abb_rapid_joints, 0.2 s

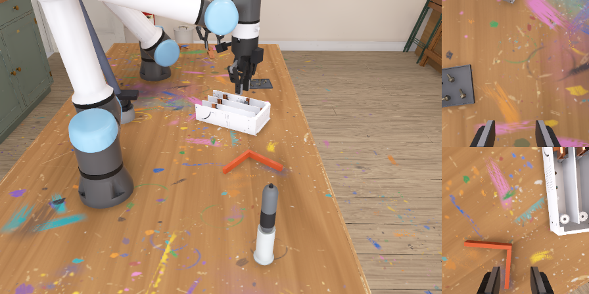R joints 12 -6 113 107 90 -133, 449 -200 991, -1 -1 -100, 58 82 -1, 32. L joints -30 -38 141 101 77 56, 339 364 932, 8 -22 -97, -99 5 -10, 42. Camera 396 -1185 1437, -1 83 -56, 100 1 0
T_ROB_R: MoveAbsJ [12.0,-6.5,113.4,106.8,90.0,-132.7], vmax, fine, tool0;
T_ROB_R: g_MoveTo 31.9;
T_ROB_L: MoveAbsJ [-30.1,-37.6,141.0,101.2,76.7,56.4], vmax, fine, tool0;
T_ROB_L: g_MoveTo 42.5;

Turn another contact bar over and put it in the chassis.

T_ROB_R: MoveAbsJ [12.0,-6.4,113.4,106.8,90.0,-132.6], vmax, fine, tool0;
T_ROB_L: MoveAbsJ [-43.2,-37.9,140.6,96.7,76.3,46.4], vmax, fine, tool0;
